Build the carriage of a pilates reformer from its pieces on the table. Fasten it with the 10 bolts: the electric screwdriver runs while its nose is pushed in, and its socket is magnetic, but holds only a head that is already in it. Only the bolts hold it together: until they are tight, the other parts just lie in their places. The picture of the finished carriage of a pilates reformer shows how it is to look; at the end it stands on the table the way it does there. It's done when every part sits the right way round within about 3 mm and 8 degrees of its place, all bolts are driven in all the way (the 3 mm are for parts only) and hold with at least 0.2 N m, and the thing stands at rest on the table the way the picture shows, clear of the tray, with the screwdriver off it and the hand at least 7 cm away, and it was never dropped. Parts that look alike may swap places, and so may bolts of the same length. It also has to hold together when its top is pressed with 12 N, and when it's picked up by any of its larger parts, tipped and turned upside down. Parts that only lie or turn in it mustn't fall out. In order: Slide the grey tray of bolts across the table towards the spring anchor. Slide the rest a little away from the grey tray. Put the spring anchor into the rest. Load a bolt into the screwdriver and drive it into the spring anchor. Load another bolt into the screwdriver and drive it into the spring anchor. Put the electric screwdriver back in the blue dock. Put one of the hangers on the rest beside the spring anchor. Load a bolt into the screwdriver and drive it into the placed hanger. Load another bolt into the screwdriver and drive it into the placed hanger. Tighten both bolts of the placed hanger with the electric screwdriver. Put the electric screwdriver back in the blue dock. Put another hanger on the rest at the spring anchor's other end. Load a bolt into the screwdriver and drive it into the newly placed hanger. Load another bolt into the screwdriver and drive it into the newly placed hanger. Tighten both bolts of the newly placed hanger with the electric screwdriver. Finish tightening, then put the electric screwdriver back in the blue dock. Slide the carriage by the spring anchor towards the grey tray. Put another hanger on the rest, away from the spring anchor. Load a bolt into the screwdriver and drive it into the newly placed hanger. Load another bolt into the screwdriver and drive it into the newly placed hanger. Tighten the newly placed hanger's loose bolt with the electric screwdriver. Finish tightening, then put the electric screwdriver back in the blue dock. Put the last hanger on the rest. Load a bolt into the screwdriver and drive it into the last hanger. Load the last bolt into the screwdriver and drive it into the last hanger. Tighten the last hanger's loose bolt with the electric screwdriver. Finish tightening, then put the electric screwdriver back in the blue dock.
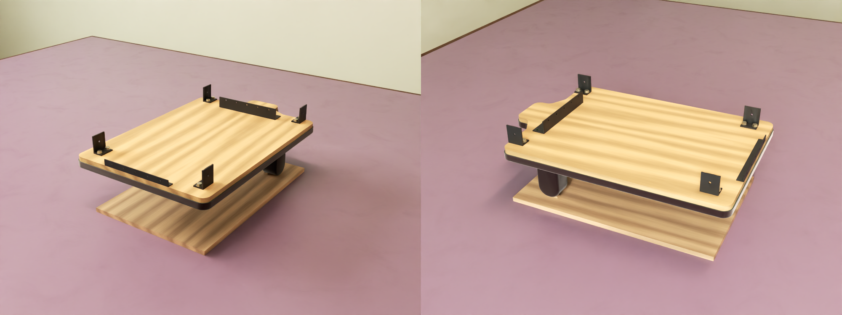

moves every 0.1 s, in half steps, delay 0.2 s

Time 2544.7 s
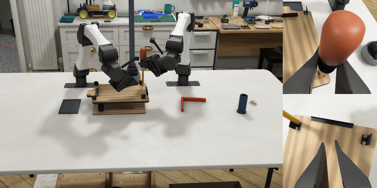C526 R491669633560573533543506410018 L495649660412540526529500596029

hold
hold
hold
R499516479
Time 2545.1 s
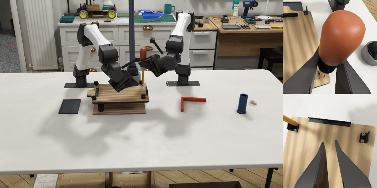C526 R492669632560573532540508409018 L495649660412540526529500596029

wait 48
L495472496
hold
hold
L494472494508498514500
hold
hold
hold
L495474496
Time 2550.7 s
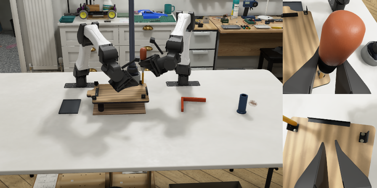C526 R492669632560573532540508409018 L495649660412540526528500596029

hold
hold
hold
hold
hold
hold
hold
hold
hold
hold
hold
hold
hold
hold
hold
hold
hold
hold
hold
hold
hold
hold
L495474496
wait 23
L495478496505500513500
L496482493504500511500
L496484493505500509500
L496486493
L496488493505500509500
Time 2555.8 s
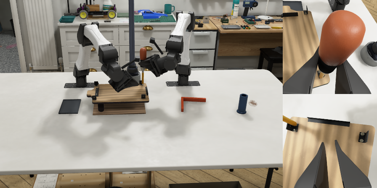C526 R492669632560573532540508409018 L495650659412540526528499596029

L496494493506500506500
L496502493505500501500
L498508492504500500500
L500524493505500492500
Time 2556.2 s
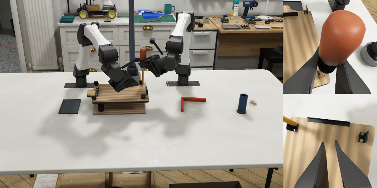C526 R492669632560573532540508409018 L495650659412540526528498596029

L503542493505500485500
L506558494506500478500
L506570494507500473500
L505554497506500478500
